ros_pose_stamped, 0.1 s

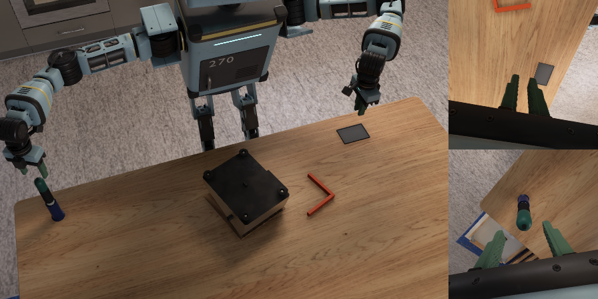R 330 -762 1029, 1 0 -100, 50 86 0, 62. L 453 332 1068, 1 0 -100, -100 0 -1, 16. Base. Camera 1402 -428 2300, -59 17 -79, 31 95 -2
right_pose: {position: {x: 0.3304, y: -0.7618, z: 1.0292}, orientation: {x: 0.261, y: 0.965, z: -0.001, w: 0.006}}
right_gripper: {position: 0.0624}
left_pose: {position: {x: 0.4527, y: 0.3323, z: 1.0680}, orientation: {x: -0.708, y: 0.706, z: 0.000, w: 0.004}}
left_gripper: {position: 0.0159}
base: {forward: 0.0000, left: 0.0000, turn_left: 0.000}

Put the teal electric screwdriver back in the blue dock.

right_pose: {position: {x: 0.3318, y: -0.7621, z: 1.0532}, orientation: {x: 0.261, y: 0.965, z: -0.001, w: 0.004}}
left_pose: {position: {x: 0.4529, y: 0.3324, z: 1.0681}, orientation: {x: -0.708, y: 0.706, z: 0.000, w: 0.004}}
